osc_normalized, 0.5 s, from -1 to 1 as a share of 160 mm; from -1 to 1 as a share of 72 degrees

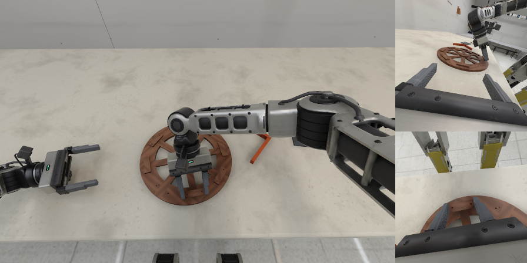R 283 10 39, -56 -13 -82, -19 98 -2, 57. L 355 309 65, 27 -96 -11, -96 -27 0, 109. Base. Head 0 53. Camera 114 0 547, 60 0 -80, 0 -100 0

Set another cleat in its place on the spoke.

[0.001, 0.001, -0.027, 0.019, 0.000, 0.028, 0.14, 0.000, 0.000, 0.000, 0.000, 0.000, 0.000, -0.98, 0.000, 0.000, 0.000, 0.000, 0.000]
